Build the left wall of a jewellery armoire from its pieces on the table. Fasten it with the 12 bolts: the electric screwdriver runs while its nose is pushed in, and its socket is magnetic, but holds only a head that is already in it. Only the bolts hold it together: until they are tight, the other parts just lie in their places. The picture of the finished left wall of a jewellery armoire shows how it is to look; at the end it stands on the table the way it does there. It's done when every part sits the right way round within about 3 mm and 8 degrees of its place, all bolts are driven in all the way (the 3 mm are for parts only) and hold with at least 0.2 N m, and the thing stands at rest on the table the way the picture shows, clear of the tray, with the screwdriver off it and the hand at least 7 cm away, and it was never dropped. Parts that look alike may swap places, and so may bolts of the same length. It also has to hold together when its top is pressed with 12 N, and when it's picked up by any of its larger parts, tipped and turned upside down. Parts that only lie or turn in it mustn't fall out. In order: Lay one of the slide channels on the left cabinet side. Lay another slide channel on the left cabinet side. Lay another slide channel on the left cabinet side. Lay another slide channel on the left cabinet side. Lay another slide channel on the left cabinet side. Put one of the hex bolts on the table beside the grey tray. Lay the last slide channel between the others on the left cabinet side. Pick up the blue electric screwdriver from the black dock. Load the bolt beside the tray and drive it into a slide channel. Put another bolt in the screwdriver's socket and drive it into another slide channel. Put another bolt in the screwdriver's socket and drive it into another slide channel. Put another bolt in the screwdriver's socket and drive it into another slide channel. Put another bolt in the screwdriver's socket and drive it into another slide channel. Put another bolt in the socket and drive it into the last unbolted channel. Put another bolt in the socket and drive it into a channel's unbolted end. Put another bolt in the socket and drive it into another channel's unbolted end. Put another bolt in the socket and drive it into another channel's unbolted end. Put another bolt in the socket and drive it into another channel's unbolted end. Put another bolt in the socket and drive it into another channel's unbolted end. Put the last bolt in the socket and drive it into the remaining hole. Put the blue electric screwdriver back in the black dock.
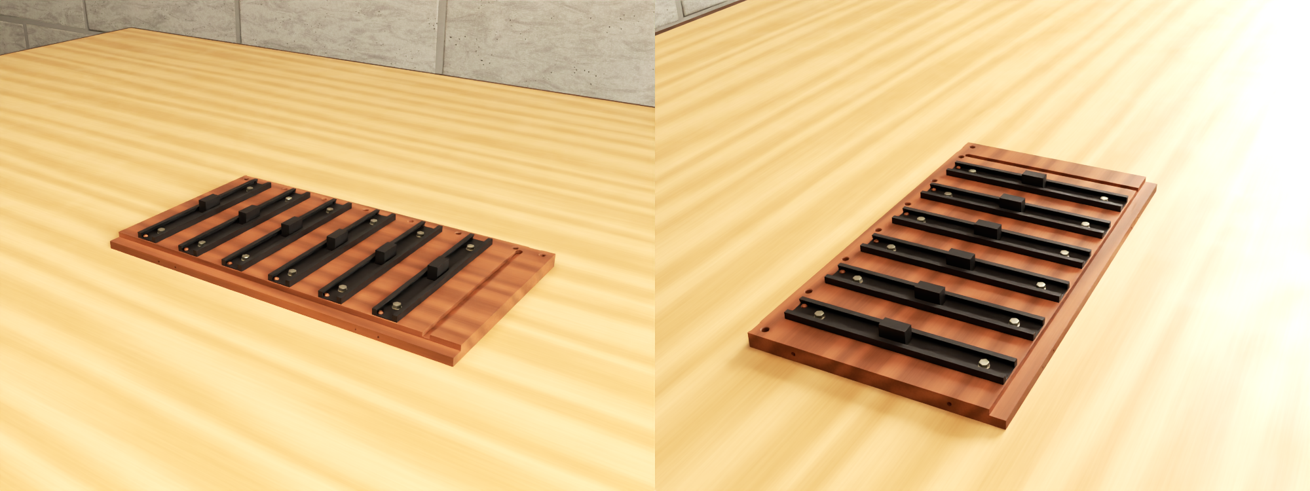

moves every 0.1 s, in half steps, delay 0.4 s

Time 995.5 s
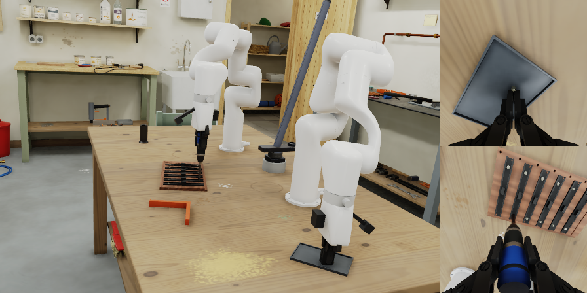C516 R491603618499600500464500593031e519508716 L580638487497600499514500401002e596508563

hold
hold
hold
hold
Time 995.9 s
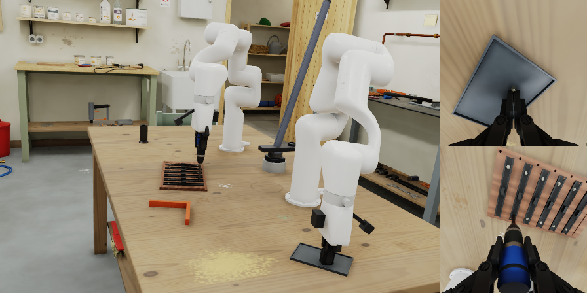C516 R491604618499600500464500593031e519508715 L580638487497600499514500401002e597508563

R502516505
hold
hold
R502516507
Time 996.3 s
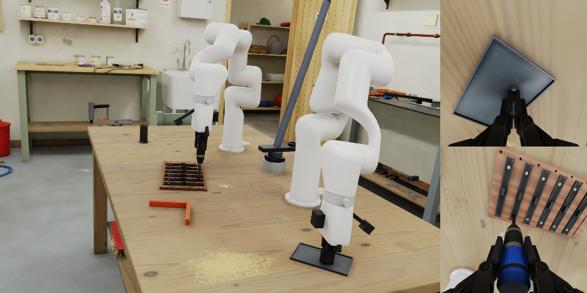C516 R491605618499600499464500593031e519508715 L580638487497600499514500401002e597508563

hold
R502516505
hold
R502518505
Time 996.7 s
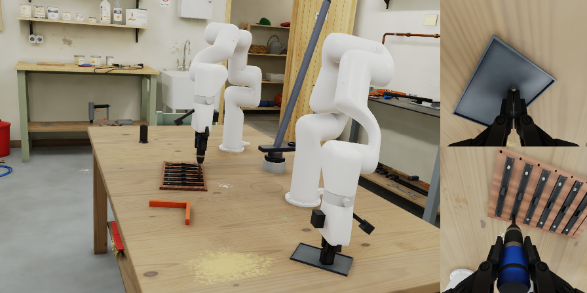C516 R491605618499600500464500593031e519508715 L580638487497600499514500401002e597508563

hold
hold
R502518507
hold
